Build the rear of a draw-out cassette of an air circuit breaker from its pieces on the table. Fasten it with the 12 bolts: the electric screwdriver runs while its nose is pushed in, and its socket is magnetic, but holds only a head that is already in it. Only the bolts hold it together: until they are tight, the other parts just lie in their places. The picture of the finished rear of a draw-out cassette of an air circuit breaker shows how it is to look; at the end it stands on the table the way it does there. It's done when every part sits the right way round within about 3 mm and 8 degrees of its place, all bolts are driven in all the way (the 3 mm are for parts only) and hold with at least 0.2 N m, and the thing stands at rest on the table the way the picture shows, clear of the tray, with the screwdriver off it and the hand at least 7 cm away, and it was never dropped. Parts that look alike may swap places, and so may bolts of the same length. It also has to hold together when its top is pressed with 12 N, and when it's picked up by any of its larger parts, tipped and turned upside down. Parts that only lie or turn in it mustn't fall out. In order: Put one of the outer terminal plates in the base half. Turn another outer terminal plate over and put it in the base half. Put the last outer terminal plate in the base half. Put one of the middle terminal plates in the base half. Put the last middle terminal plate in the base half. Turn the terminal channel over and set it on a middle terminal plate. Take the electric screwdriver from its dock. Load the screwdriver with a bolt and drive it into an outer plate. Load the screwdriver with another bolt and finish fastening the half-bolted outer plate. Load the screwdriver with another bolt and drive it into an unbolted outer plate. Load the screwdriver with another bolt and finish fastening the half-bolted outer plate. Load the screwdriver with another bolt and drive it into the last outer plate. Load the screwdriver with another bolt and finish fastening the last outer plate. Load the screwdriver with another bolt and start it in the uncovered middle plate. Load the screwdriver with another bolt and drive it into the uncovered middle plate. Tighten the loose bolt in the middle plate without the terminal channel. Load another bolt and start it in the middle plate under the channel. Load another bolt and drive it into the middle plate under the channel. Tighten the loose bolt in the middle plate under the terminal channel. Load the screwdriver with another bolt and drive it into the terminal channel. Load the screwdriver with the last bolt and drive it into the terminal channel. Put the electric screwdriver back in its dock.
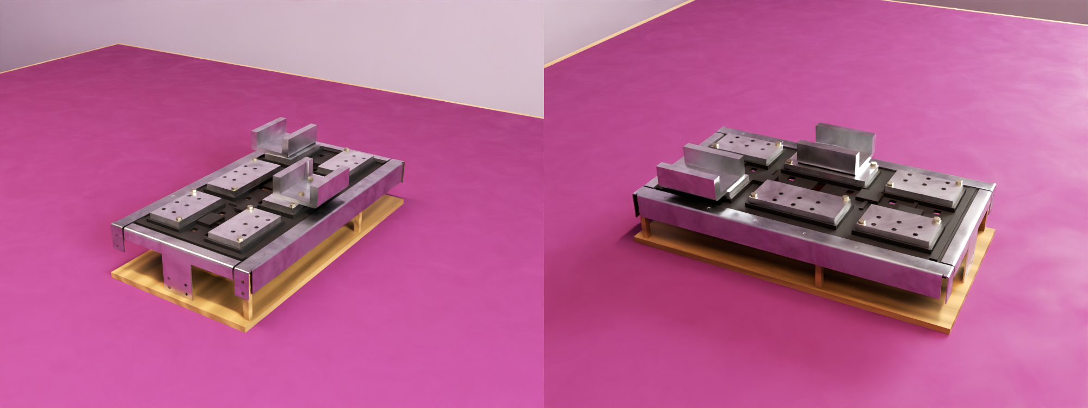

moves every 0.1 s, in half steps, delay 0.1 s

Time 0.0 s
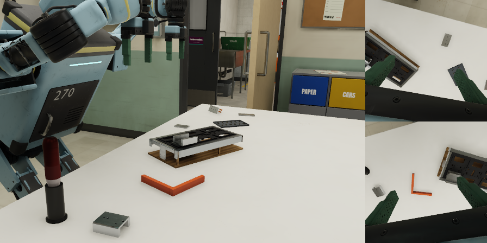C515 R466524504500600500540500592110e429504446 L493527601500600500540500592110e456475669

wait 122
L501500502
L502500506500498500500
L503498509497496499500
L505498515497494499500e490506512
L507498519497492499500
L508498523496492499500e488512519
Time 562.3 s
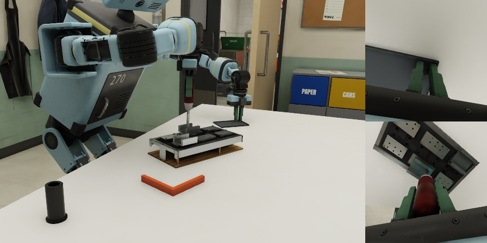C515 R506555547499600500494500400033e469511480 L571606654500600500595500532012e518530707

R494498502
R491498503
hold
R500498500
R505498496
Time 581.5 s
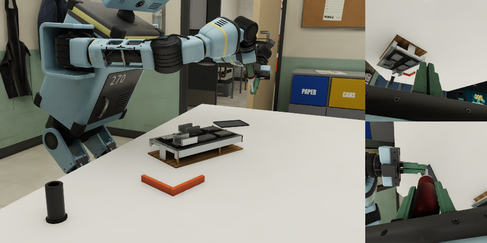C515 R567537583527574562503563423033e488517513 L576562604476579443592500461002e532528686

hold
hold
R501502504499500498500 L501498502
L501502504
L501502502
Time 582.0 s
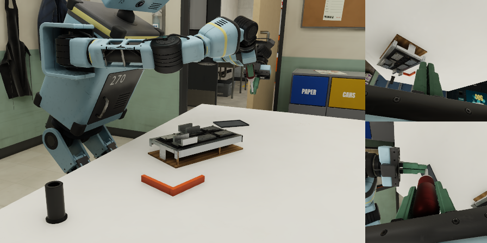C515 R567537583527574562503563423033e488517513 L576562604476579443592500460002e532528686

hold
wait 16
L499498498500500500515
L499500498500500500510
hold
hold
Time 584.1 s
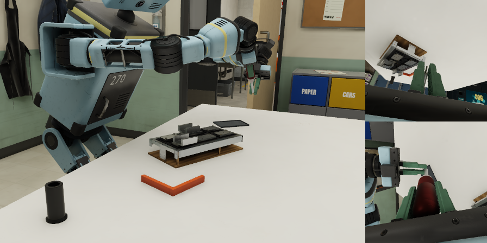C515 R568537583527574561503563422033e488517513 L576562604476579443592500460013e532528686

hold
L501498504
L503492508
R497494497500500500500 L502486512502500499500
R494490494498500501500 L502482516506500498500
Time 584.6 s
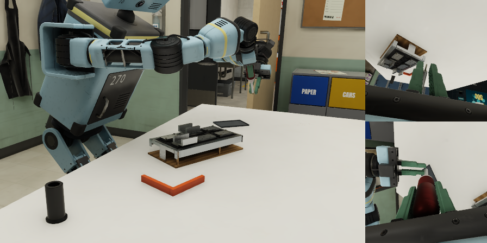C515 R568537583527574561503563422033e488517513 L576561605476579443592500460012e532528687

R483486483494500502500 L499480522513500493500
R468484471489500504500 L494482524520500491500
R450486461482500509500 L487490524526500489500
R433490454477500513500 L480498522531500487500
R417496451473500514500 L478502521533500486500
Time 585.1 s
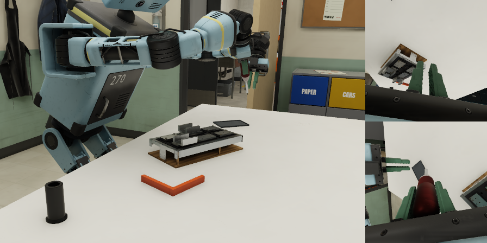C515 R559534576524582552500554416033e486514507 L574557611482589457592500461012e532523688

R405502449471500515500 L475504520533500484500
R401508455469500515500 L475506520531500485500
R401514461467498516500 L475506520531500487500
R402520465467498516500 L476506517529500487500
R402524465469500515500 L479506514528500488500
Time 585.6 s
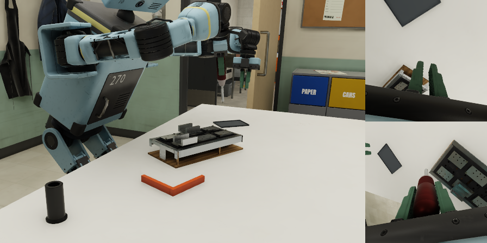C515 R534536564512596527495527404033e479507494 L567558616494599486592500461012e532519689

R410530468471500515500 L483504510521500493500
R420538473473500514500 L487502507513502495500
R440542481479500512500 L493502505508502497500
R458544490486500507500 L499502503504500499500
R476542494491500505500 L500500500
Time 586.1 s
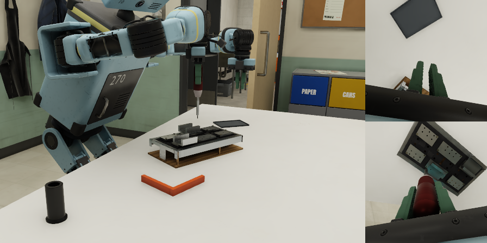C515 R514546556502600503494503400033e475505488 L564559618500600500592500460012e533517687

R490534497
R497524499
R500514500
R498506501
hold
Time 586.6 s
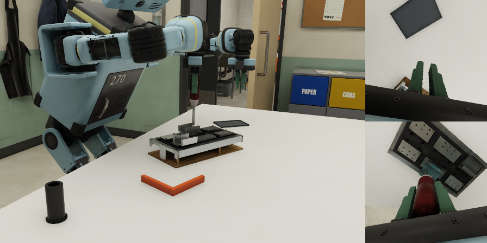C515 R512554555500600501493501400033e475509488 L564559618500600501592500460012e533517687

hold
hold
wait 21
R500500500
R499502498
R497504497
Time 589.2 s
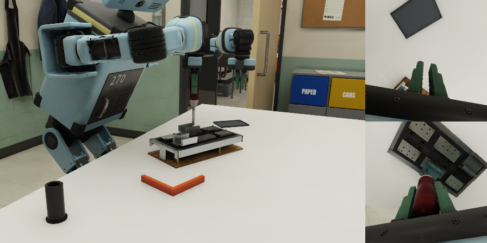C515 R511554555500600501493501400033e475509488 L564559618500600500592500460012e533517687

R497504499
hold
R500502500
R500502500
hold
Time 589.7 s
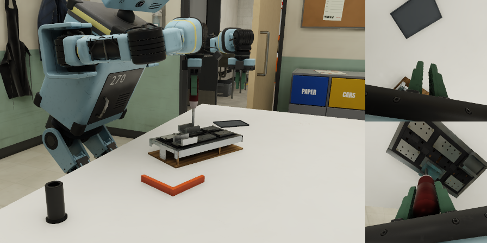C515 R511555555500600501493501400033e475510487 L564559618500600500592500460012e533517687

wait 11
R500500500
R498502501
R497506499
R497508499
R498510501
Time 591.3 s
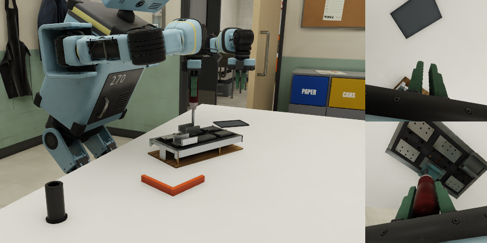C515 R511557555501600501494501400033e475510487 L564559618500600500592500460012e533517687

R500510500499500503500
R500512500
R498512501
R497512499
hold
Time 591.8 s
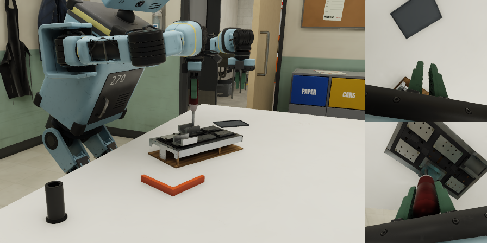C515 R511558555501600500493500400033e475511487 L564559618500600500592500460012e533517687

hold
hold
hold
hold
hold
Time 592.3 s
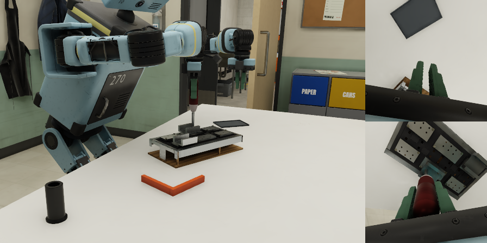C515 R511558555501600500494501400033e475512487 L564559618500600500592500460012e533517687

hold
hold
hold
hold
hold
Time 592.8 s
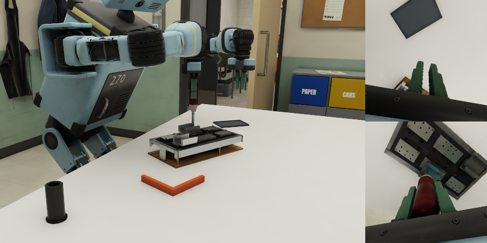C515 R511558555501600500494500400033e475512487 L564559618500600500592500460012e533517687

hold
hold
hold
hold
hold
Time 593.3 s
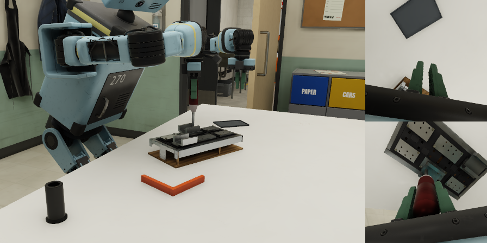C515 R511558555501600501494501400033e475512487 L564559618500600500592500460012e533517687

hold
hold
hold
hold
hold
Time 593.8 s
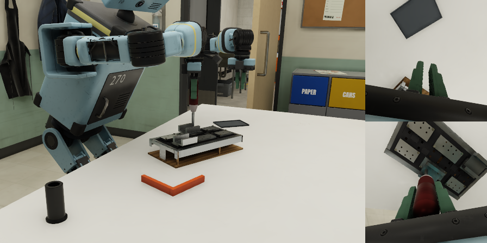C515 R511559555501600501494501400033e475512487 L564559618500600500592500460012e533517687

hold
hold
hold
hold
R499508498
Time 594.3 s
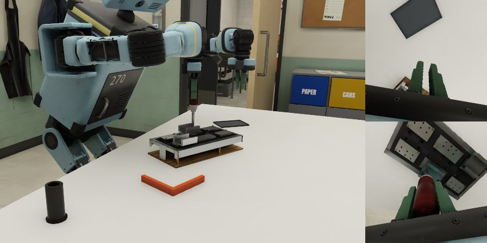C515 R511559555501600500494501400033e475512487 L564559618500600500592500460012e533517687

hold
hold
hold
R497508499
hold
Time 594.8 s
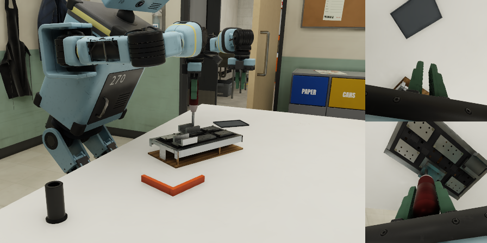C515 R511559555500600501493501400033e475512487 L564559618500600500592500460012e533517687

hold
R499508498
hold
hold
hold
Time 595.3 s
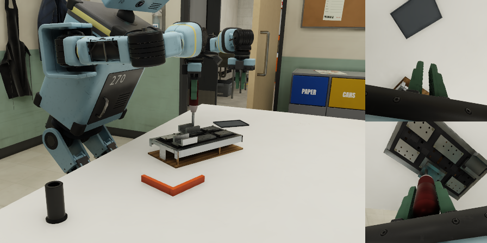C515 R511559555500600501494501400033e475512487 L564559618500600500592500460012e533517687

R499508498
hold
hold
R497508499
hold
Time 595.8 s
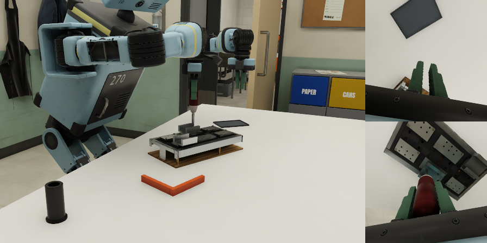C515 R511559555501600501494501400033e475512487 L564559618500600500592500460012e533517687

hold
hold
hold
R499510498
hold
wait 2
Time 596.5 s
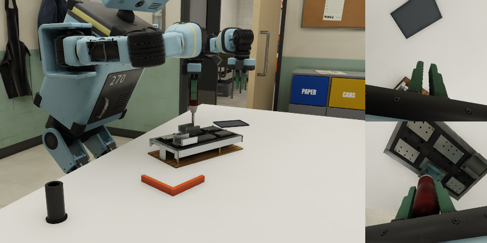C515 R511559555501600501494501400033e475512487 L564559618500600500592500460012e533517687

R498510501
hold
R499510498
hold
hold
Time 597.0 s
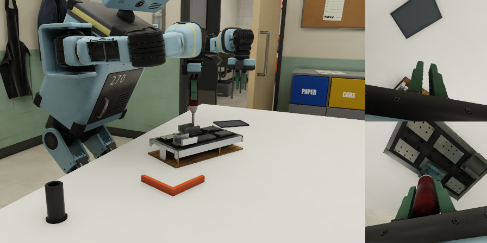C515 R511559555501600500494500400033e475512487 L564559618500600500592500460012e533517687

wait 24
R499506498
R499500498
R500488500
R500476500e501478502
R497460499 Le500496500
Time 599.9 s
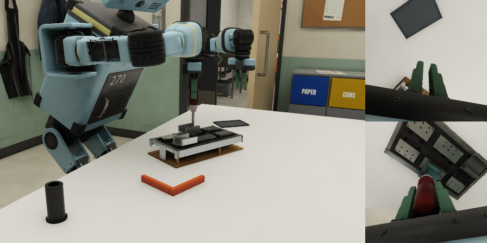C515 R511558555500600501494501400033e475512487 L564559618500600500592500460012e533517687

R495448498
R491448486499500498500
R481462471
R470466451
R456472435
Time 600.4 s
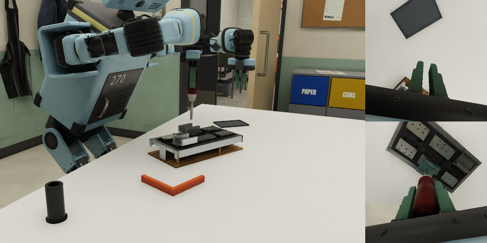C515 R509547552500600500493500400033e472504485 L564559618500600500592500460012e533516687

R446480421
R444486414
R443492412
R441496413
R441496413
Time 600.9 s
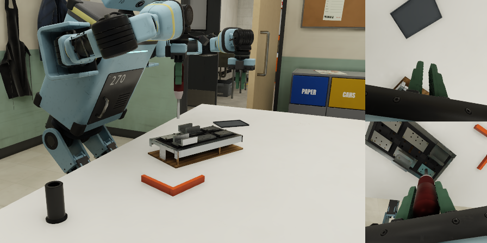C515 R496542531501600500494500400033e454504468 L564559618500600500592500460012e533516687

R439494413
R441496411
R443502412
R443502412
R443498412
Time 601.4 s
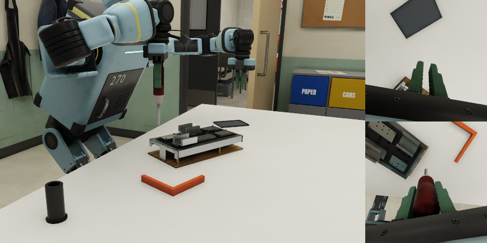C515 R480542506500600500494500400033e426509455 L564559618500600500592500460012e533516687

R441496413
R441498411
R439500413
R439502413
R439502413
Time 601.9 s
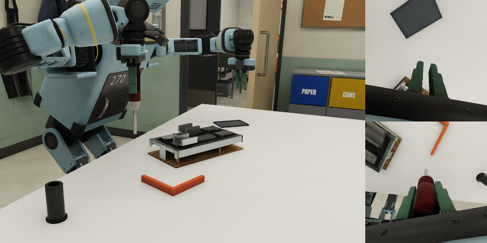C515 R464542482500600500494501400033e397513453 L564559618500600500592500460012e533516687

R439504413
R439504413
R441504411
R441506411e447508523
R441508411
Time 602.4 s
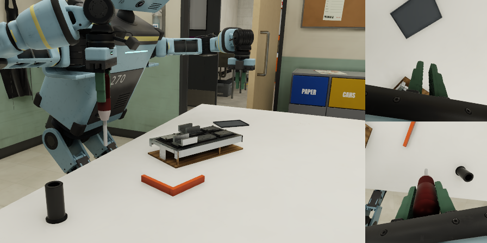C515 R448544458500600501494501400033e375514459 L564559618500600500592500460012e533516687

R442510410
R447510411e475504513
R451516418
R455524429
R464536447
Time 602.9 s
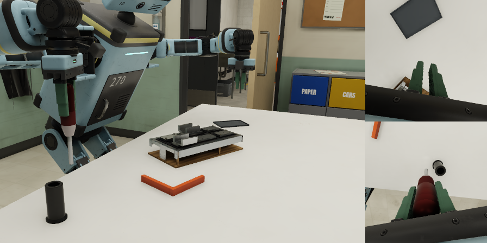C515 R433547433501600501494501400033e366516463 L564559618500600501592500460012e533517687

R475548464
R490552483e491506505
R498550494 Le498494501
R502536499e496504501
R501522502
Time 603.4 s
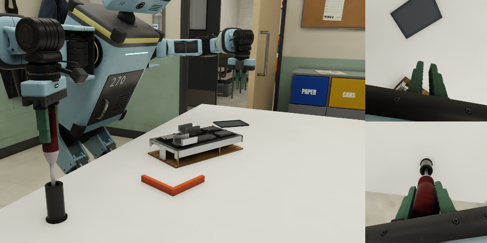C515 R428560424500600500494500400033e363516465 L564559618500600501592500460012e533517687

R501512502
hold
hold
hold
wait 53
R500502500
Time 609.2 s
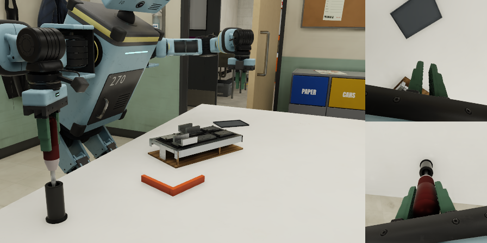C515 R428563425500600500494500400033e363516465 L564559618500600501592500460012e533517687

R500508500
R500520500
R501528502
R501532502
R500532500
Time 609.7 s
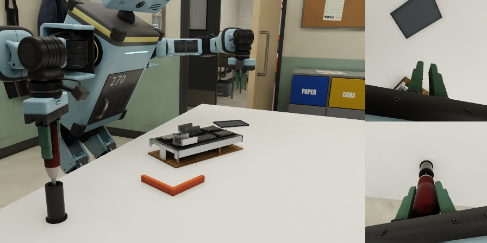C515 R428568425500600500494500400033e363516465 L564559618500600501592500460012e533517687

R498526501
R500516500
R500510500
R500508500500500500523
hold
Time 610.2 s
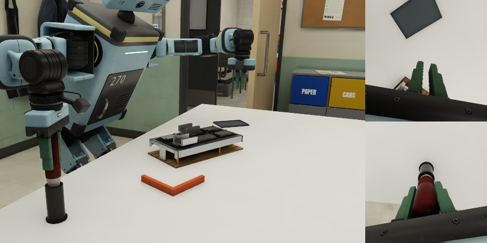C515 R428574425500600500494500400033e362516466 L564559618500600501592500460012e533517687

hold
R500500500
hold
R500496500
R500488500
R500478500
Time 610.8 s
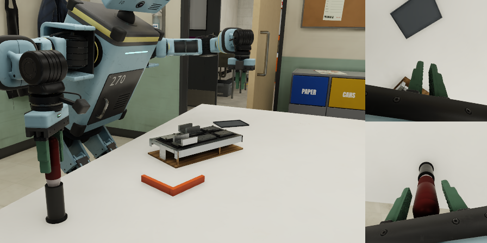C515 R428574425500600500494500400056e362516466 L564559618500600500592500460012e533517687

R498470501
R498460501
R499452503
R501448502e503506497
R502450499
